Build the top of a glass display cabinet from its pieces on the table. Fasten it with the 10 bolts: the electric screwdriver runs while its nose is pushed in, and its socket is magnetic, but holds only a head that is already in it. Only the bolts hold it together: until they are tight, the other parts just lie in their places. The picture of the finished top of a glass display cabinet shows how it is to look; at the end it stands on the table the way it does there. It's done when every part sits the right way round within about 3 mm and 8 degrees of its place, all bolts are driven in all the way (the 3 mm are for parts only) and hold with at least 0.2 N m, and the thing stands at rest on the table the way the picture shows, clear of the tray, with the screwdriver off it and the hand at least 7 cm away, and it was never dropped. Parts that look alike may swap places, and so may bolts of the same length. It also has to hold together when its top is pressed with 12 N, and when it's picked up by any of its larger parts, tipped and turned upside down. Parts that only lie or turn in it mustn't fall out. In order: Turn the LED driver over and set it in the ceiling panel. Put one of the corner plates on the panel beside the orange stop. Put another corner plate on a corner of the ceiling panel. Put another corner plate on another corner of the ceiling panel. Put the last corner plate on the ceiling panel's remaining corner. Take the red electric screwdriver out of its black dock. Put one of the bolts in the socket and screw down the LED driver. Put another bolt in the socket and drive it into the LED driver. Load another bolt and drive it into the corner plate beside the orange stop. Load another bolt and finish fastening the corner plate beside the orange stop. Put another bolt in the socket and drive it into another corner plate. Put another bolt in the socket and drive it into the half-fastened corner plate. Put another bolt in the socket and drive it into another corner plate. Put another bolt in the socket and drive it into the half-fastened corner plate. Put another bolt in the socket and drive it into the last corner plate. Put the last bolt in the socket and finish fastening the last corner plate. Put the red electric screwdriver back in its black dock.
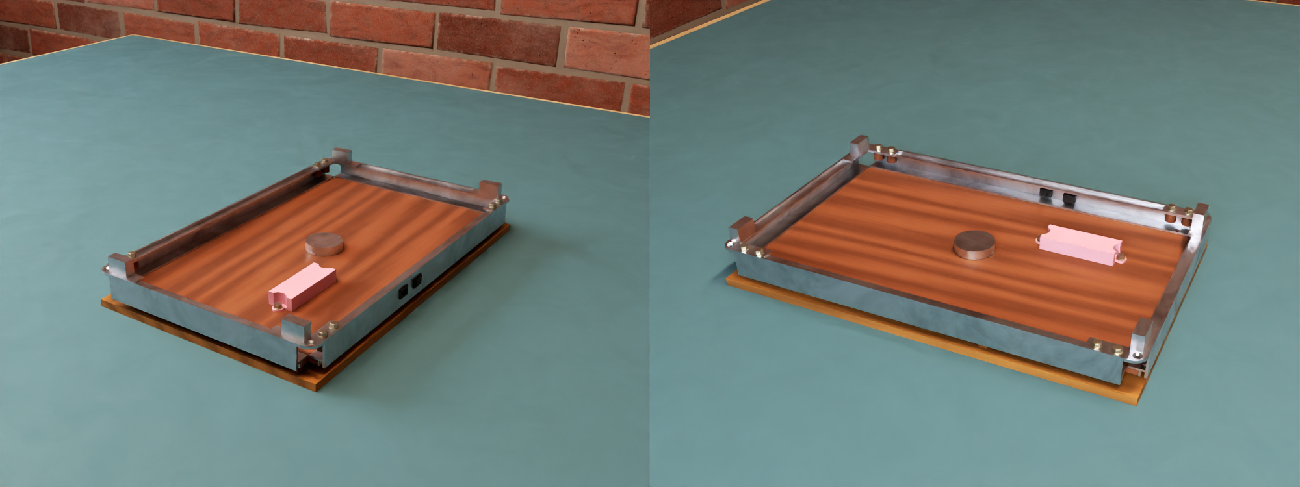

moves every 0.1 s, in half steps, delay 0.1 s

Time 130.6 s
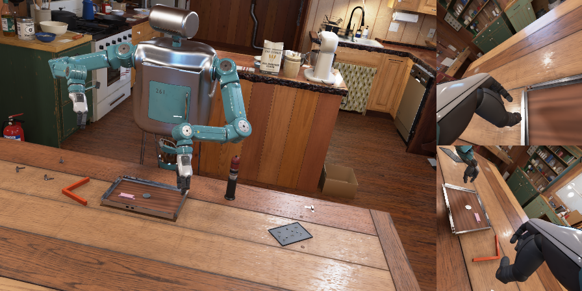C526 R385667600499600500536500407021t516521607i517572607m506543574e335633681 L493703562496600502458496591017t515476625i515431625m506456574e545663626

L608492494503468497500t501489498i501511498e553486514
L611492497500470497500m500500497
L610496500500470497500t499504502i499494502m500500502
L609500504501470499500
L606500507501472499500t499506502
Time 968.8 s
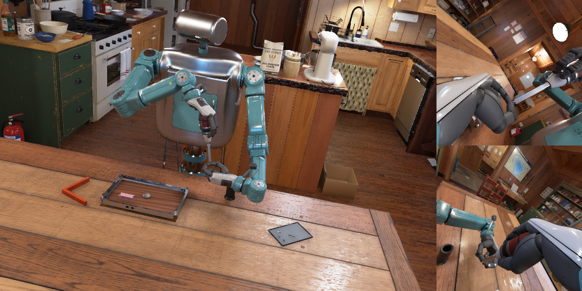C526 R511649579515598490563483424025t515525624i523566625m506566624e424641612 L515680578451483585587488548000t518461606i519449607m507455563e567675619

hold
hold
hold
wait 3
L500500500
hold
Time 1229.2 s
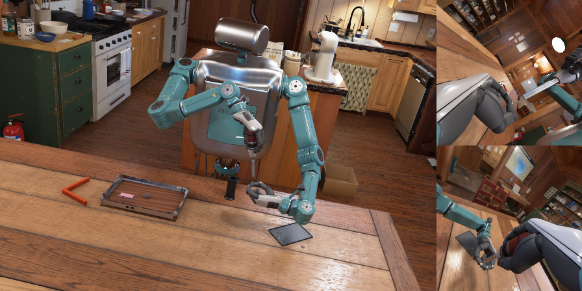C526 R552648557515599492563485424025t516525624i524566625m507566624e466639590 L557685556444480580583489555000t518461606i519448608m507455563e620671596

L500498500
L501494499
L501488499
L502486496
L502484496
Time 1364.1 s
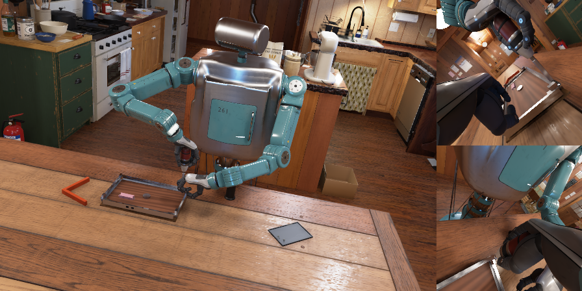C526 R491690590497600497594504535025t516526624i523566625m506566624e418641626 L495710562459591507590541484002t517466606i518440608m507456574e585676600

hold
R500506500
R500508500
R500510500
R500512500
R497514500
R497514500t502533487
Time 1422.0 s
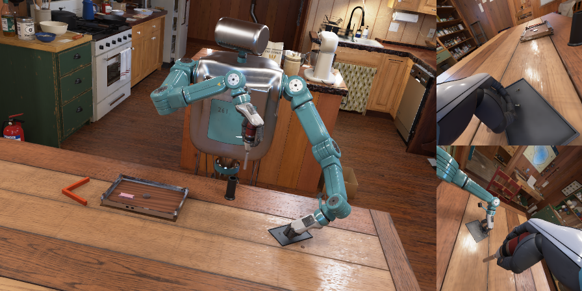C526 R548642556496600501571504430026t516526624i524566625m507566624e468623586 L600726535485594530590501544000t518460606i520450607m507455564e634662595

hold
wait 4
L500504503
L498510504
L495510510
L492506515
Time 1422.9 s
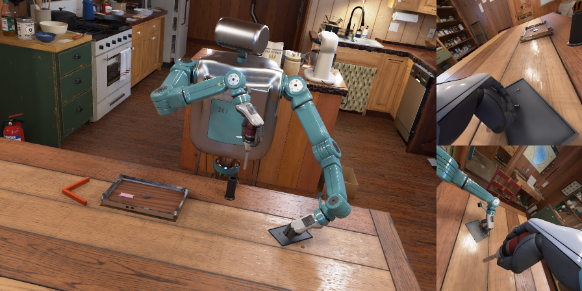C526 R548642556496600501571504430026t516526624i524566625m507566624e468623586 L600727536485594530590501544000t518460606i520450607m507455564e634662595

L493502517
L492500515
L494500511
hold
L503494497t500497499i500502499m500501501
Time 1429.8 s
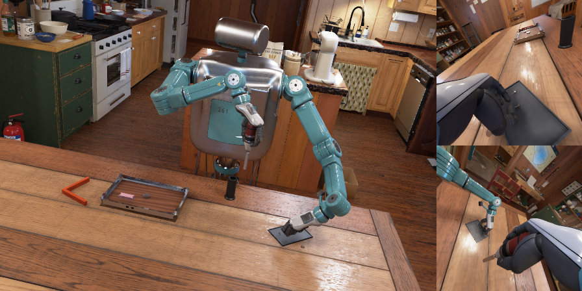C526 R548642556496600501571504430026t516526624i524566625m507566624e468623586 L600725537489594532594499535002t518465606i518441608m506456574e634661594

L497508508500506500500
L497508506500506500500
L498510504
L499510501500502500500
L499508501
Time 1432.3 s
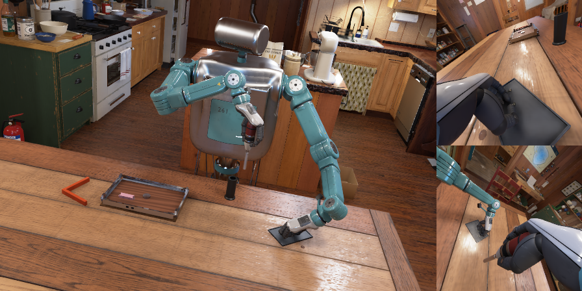C526 R548642556496600501571504430025t515526624i523566625m506566624e468623586 L599729538490594532595499531002t518465606i518441607m506456574e631662593

Li499499501
hold
Lt499497501i500504501
Lt499496501
Lt500496500i501505500
Li501505500
Li501505500
hold
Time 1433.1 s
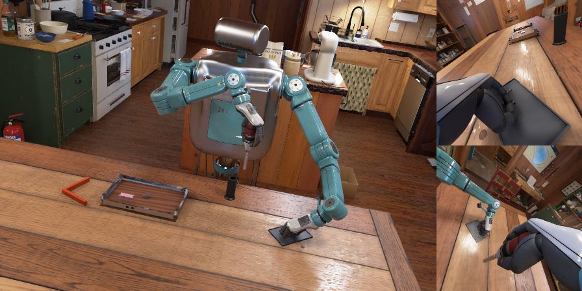C526 R548642556496600501571504430025t515526624i523566625m506566624e468623586 L599729538490594532595499531000t518461606i519446607m506456574e631662593

Lt500497500
Lt500500499i500501499
Lt500499499i500502499m500500497
Rt502533487 Lt500497498i500504498
Lt500496498i500504498m500500497
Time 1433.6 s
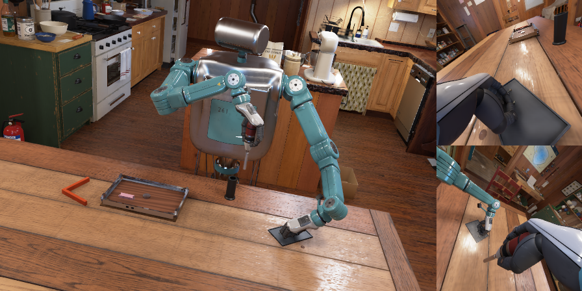C526 R548642556496600501571504430025t515526624i523566625m506566624e468623586 L599729538490594532595499531000t518461605i520448607m506456574e631662593

Lt501495498i501505498m500500497
Lm500500497
L501504501t500495498m500500497
L500500503m500500497
L500496503m500500497
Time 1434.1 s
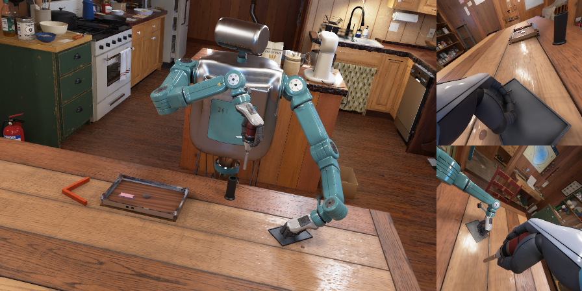C526 R548642556496600501571504430025t515526624i523566625m506566624e468623586 L599729538490594532595499531000t518461606i520449607m506456568e631662593

L501490501m500500497
L501486501m500500497
L500484500t501495497
L500488500m500499498
hold
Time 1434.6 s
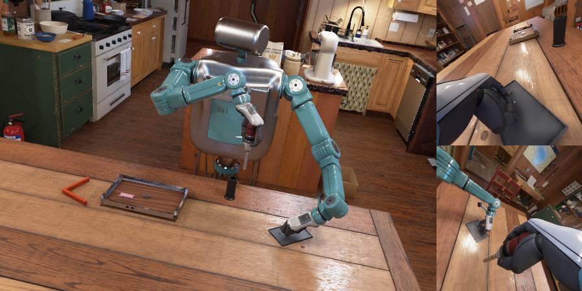C526 R548642556496600501571504430025t515526624i523566625m506566624e468623586 L599726539491594532595499531000t518461606i520449608m506456564e633662594

hold
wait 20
L500502500
L500508500
L500512500
L500514500
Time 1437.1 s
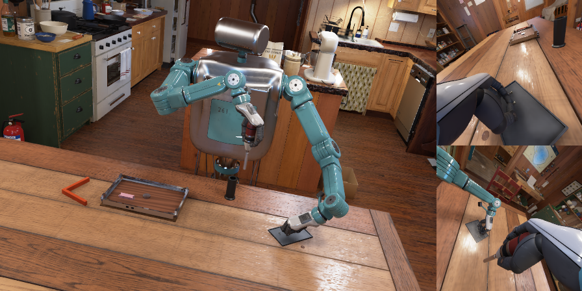C526 R548642556496600501571504430025t515526624i523566625m506566624e468623586 L599726539491594532595499531000t518461606i520449608m506455563e633662594

L500512500
hold
hold
hold
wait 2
Lt501497498i500502498
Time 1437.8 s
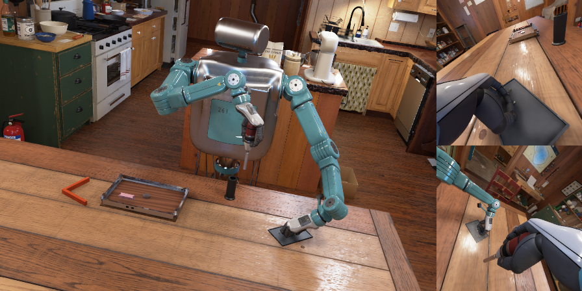C526 R548642556496600501571504430025t515526624i523566625m506566624e468623586 L599728538491594532595499531000t518461606i520449608m506455563e632662593

Lt500499500i500501500
Lt500501500i500499500
Lt500502500i500498500
Lt500503500i500497500
Lt500505500i499492500m500501504
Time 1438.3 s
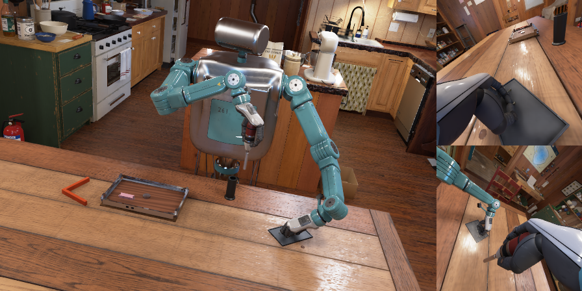C526 R548642556496600501571504430025t515526624i523566625m506566624e468623586 L599728539491594532595499531000t518463606i520447608m506455563e632662593

Rt503533487 Lt500503500m500502507
Lm500502508
Lm500500506
Lm500499504
Lm500499503
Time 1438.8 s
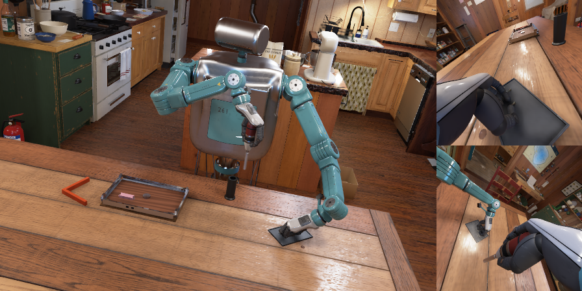C526 R548642556496600501571504430025t516526624i523566625m506566624e468623586 L599728539491594532595499531003t518466606i519440608m506457572e632662593

hold
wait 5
L500494500
L502484496
L503480492
L504480486
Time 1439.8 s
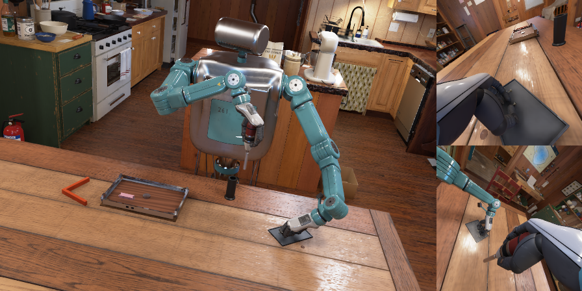C526 R548642556496600501571504430025t516526624i523566625m506566624e468623586 L599727538491594532595499531003t518466606i519440608m506456574e632662593

L504482483
L505486482
L504492486
L502496493
L501498499499502499500
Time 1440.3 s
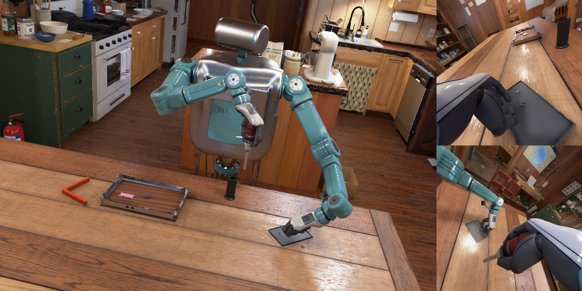C526 R548642556496600501571504430025t516526624i523566625m506566624e468623586 L600723534490594532595499531003t518466606i519440608m506456574e631659590

hold
L500500500
hold
hold
hold
hold
hold
hold
hold
Rt502533486
hold
hold
hold
hold
Rt502533487
hold
hold
hold
hold
hold
hold
hold
hold
Ri498488497
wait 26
L498502504500496500500
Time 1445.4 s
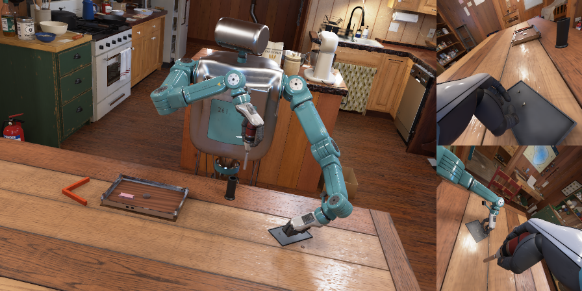C526 R548642556496600501571504430026t516526624i523567625m506566624e468623586 L600723534491594532595498530003t518466606i519440608m506456574e631659589

L500506508500494500500
L499506511500492500500
Rt501533487 L497506511500492500500
L497506511500492500500
L498506510501492501500
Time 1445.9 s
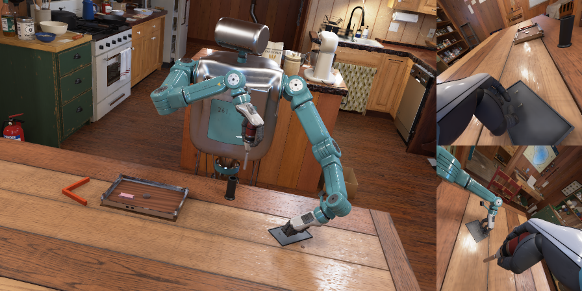C526 R548642556496600501571504430026t516526624i523567625m506566624e468623586 L600724536490594531593498535003t518466606i519440608m506456574e633661593

L498506510501492501500
Rt502533487 L498506510500494500500
L498506510500494500500
L498506507
L498508504500496500500
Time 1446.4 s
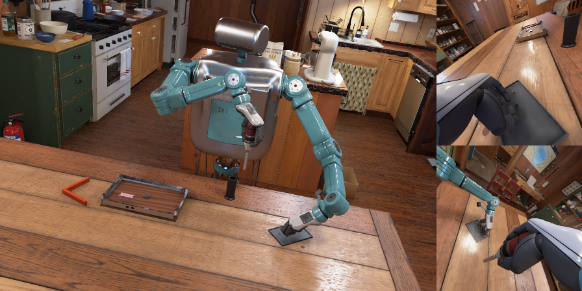C526 R548642556496600501571504430025t515526624i523566625m506566624e468623586 L599726538488594531591498541003t518466606i519440608m506456574e636663597

L499508501
L499508501
L500506500
L500506500
L500504500
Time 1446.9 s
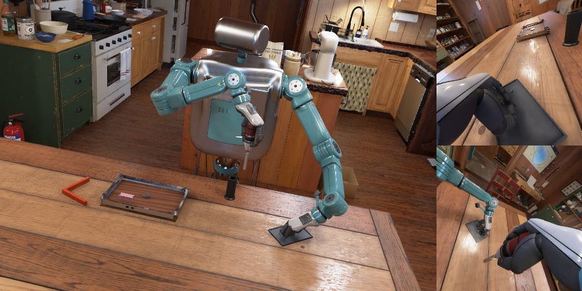C526 R548642556496600501571504430025t515526624i523566625m506566624e468623586 L599728539487594531590498543003t518466606i519440608m506456574e636664598

L500504500
L500504500
hold
L500502500
L500504500i499500500
L500506500
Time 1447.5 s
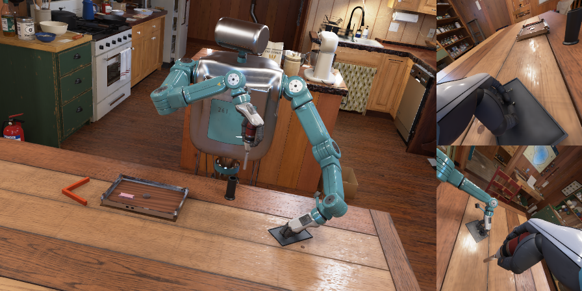C526 R548642556496600501571504430025t515526624i523566625m506566624e468623586 L599729539487594531590498543003t518466606i519440607m506456574e635664598

L500500500i499500501
Lt500499501
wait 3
Lt500501500
hold
L501502501
L501504501
L501506501
hold
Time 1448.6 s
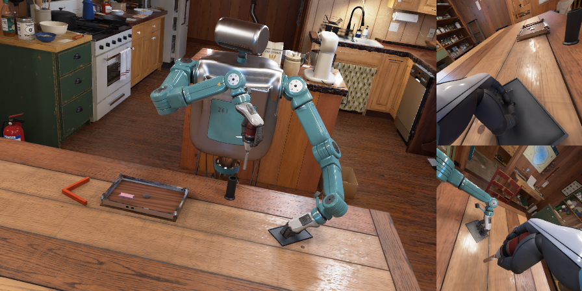C526 R548642556496600501571504430025t515526624i523566625m506566624e468623586 L599728539487594531590499543002t518466606i518440608m506456574e635664598

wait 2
Lt499500500
hold
Lt499496500i500504500
Li501505500
Lt500496500
Li500504500
Li500504500
Lt500499501
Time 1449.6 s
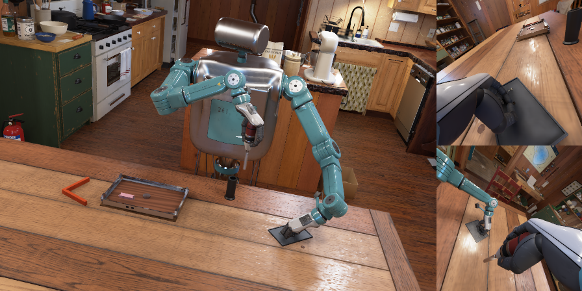C526 R548642556496600501571504430025t515526624i523566625m506566624e468623586 L599729539487594531590498543000t518462606i519446607m506456574e635664598

Lt500497501
hold
Lt500501500i500500501
Lt500500499i501502499m500500499
Lt500497498i501504498m500500497
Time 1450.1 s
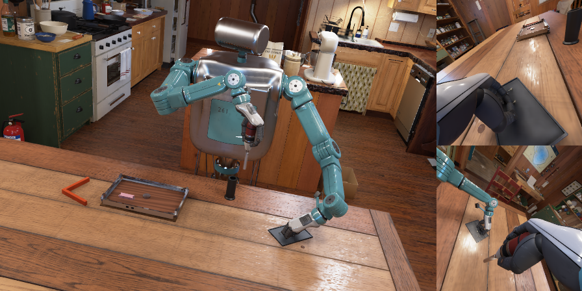C526 R548642556496600501571504430025t515526624i523566625m506566624e468623586 L599728539487594531590498543000t518460606i519447608m506456574e635664598

Lt500495497i501505497
Lm500500497
L499502501m500500497
L499500501m500500497
L499494501m500500497
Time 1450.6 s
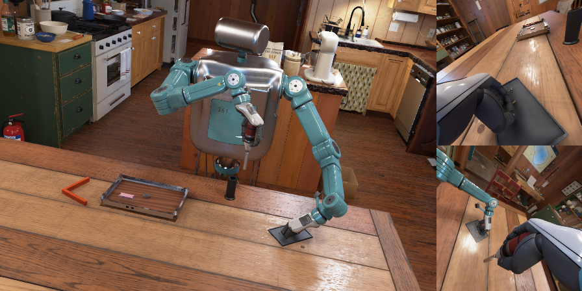C526 R548642556496600501571504430025t515526624i523566625m506566624e468623586 L599729539487594531590498543000t518461606i520448607m506456569e635664598

L499488501m500500497
Ri499487496 L497484500m500500497
L499484499m500500497
L501488499m500500497
Lm500499498
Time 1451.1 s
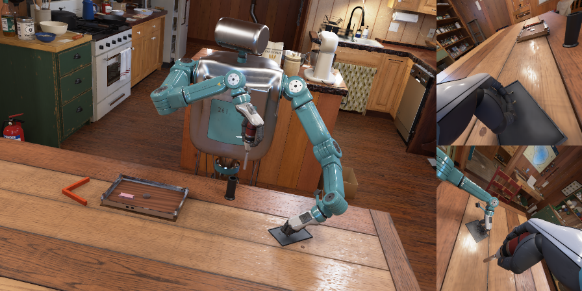C526 R548642556496600501571504430025t515526624i524566625m506566624e468623586 L599726539487594531590498543000t518461606i520448607m506456565e637663598

Rt503533487
Lm500499499
hold
hold
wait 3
Lt501495498
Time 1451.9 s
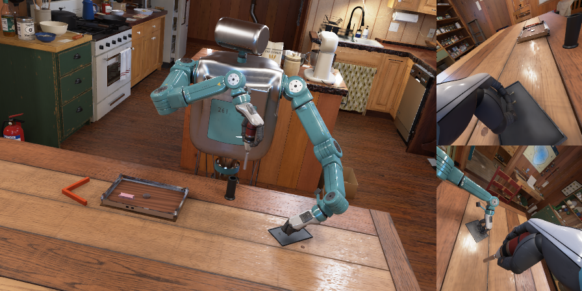C526 R548642556496600501571504430025t515526624i524566625m506566624e468623586 L599725539487594531590498543000t518461606i520448607m506455562e637663598

hold
hold
Lt501495497
hold
hold
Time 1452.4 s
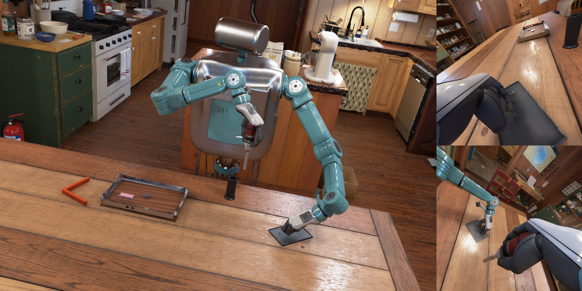C526 R548642556496600501571504430025t515526624i524566625m506566624e468623586 L599725539487594531590498543000t518461606i520448607m506455562e637663598

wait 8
L500504500
L500510500i500504498
L500514500
Rt503533487 L500514500
L499510501i501504498
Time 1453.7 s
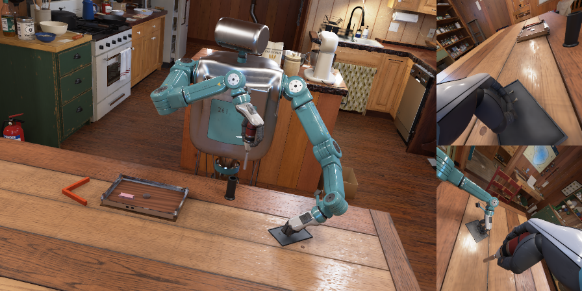C526 R548642556496600501571504430025t515526624i524566625m506566624e468623586 L599727539487594531590498543000t518460606i519449607m506455562e636664598

L499504501
hold
Lt500495498
hold
hold
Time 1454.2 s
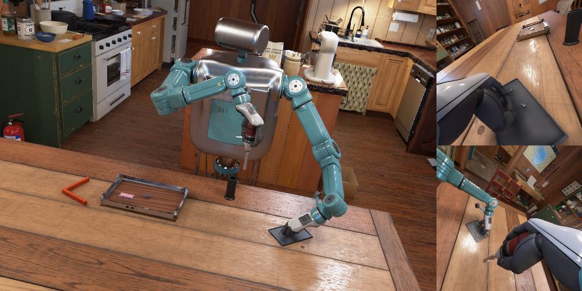C526 R548642556496600501571504430025t516526624i524566625m506566624e468623586 L599728539487594531590498543000t518460606i520450607m506455562e635664598

Lt500497498i500502499m500500502
Lt500502499i500496500m500501507
Lt500506501i499492501m500500508
Li499491501m500500506
Lm500500506
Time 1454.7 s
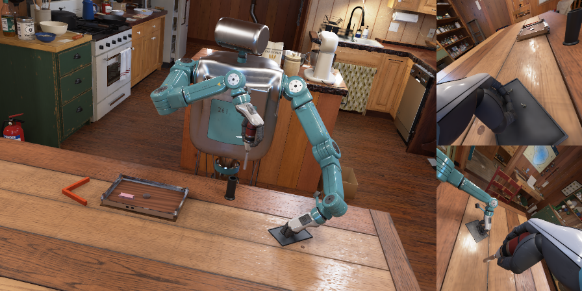C526 R548642556496600501571504430025t516526624i524566625m506566624e468623586 L599728539487594531590498543000t518461605i520446607m506456568e635664598

Li499498500m500501504
hold
hold
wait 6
L501498499
Rt503533487 L503490494
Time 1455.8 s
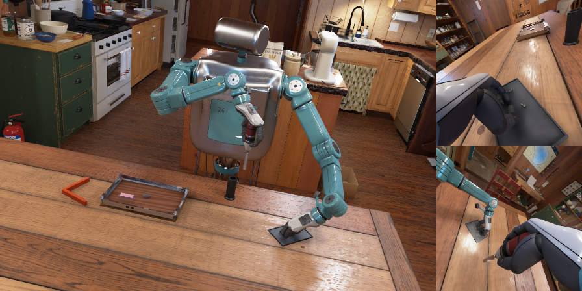C526 R548642556496600501571504430025t516526624i524566625m506566624e468623586 L599728539487594531590498543002t518466607i518441608m506457574e635664598

L506478489
L509474481
Ri497487496 L511478476
L508488485
hold
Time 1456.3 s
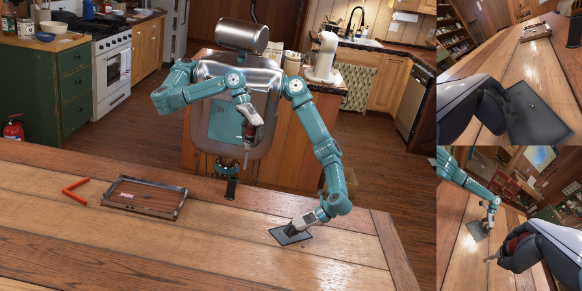C526 R548642556496600501571504430025t516526624i523566625m506566624e468623586 L601723535487594531590498543002t518466607i518441608m506457574e635661594

hold
L500500500
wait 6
Ri499487496
hold
hold
hold
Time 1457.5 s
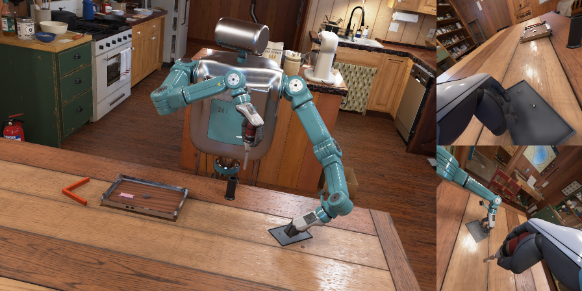C526 R548642556496600501571504430025t516526624i524566625m506566624e468623586 L601723534487594531590498543002t518466607i518441608m506457574e635661594

hold
Rt502533487
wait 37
L500498500500502500500t499496499i500503500
L497492506499516501500t500494499i501505500
L492486512499530501500
L492490515499536501500t500498500i500505500
L492498515499536501500i500505500
